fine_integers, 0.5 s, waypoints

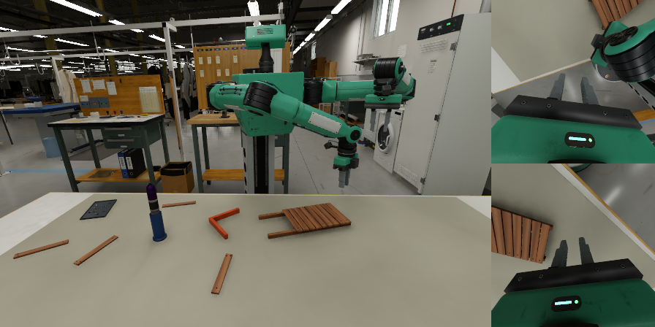R 481 197 97, 2 1 -100, -49 87 0, 24. L 505 303 322, 0 1 -100, -74 -67 0, 32. Base. Camera 1267 -374 515, -92 19 -33, 22 98 -4
48150,19675,9713,-7906,30189,22,2373,50484,30323,32237,-28641,12736,84,3246,0,0,0

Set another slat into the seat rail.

50328,15044,9819,-7918,30065,78,4573,50474,30329,32185,-28730,12772,-16,3246,-6,-23,8
